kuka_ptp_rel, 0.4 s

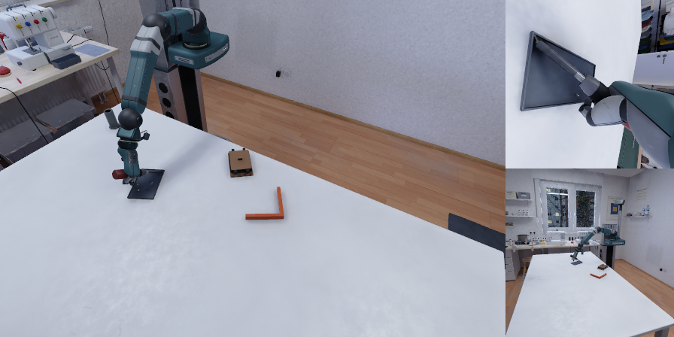R joints 75 71 60 10 -61, 226 -731 31, -44 -40 -80, 85 -48 -23, 0, tips 35 65 103, 20 39 66, 5 39 65. Torso joints 641. Base. Camera 942 -1101 780, -31 63 -71, 89 46 2

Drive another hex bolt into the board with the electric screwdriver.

PTP_REL {A1 -1.21, A2 2.01, A3 -4.94, A4 4.36, A5 -5.20}
